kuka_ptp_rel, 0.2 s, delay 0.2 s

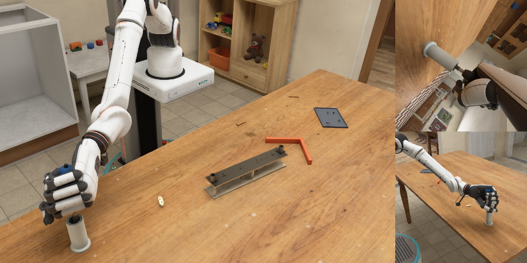R joints 52 51 79 30 -35 -99, 544 -767 154, -16 -98 -14, 98 -14 -15, 0, tips 49 91 146, 29 57 91, 8 54 94, -13 49 88, -30 48 86. Torso joints 448. Base. Camera 1178 -887 717, -60 58 -55, 69 72 1

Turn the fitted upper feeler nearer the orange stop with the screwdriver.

PTP_REL {A1 0.12, A2 -2.38, A3 -0.23, A4 1.17, A5 3.10, A6 -2.91}
SET_middle({middle_x 0.4, middle_y 1.4, middle_z -0.5})
